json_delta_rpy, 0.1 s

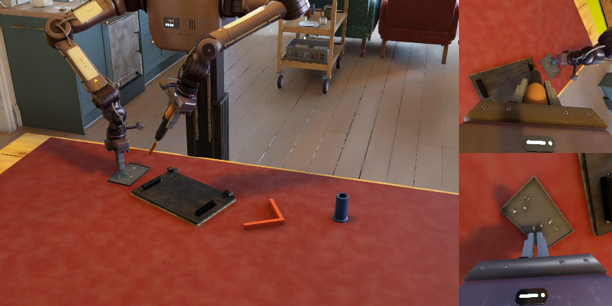R 364 -172 41, 1 1 -100, 66 75 1, 6. L 457 72 295, 0 -50 -87, -66 -65 37, 34. Base. Camera 1922 746 1007, -85 -27 -46, -30 95 -1

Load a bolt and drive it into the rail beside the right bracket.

{"right": {"position": {"x": -0.2, "y": -0.3, "z": -3.5}, "grip": 0.07}, "left": {"grip": 0.00}}
